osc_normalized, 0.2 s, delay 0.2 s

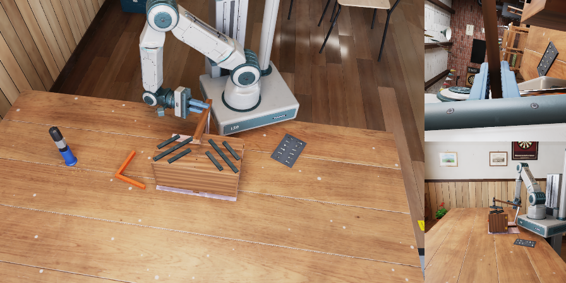R 149 -183 977, 64 76 6, 23 -11 -97, 14. Base. Camera 996 -430 1937, -57 19 -80, 30 95 0

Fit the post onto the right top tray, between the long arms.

[0.000, 0.000, 0.000, 0.000, 0.000, 0.000, 1.00, 0.000, 0.000, 0.000]
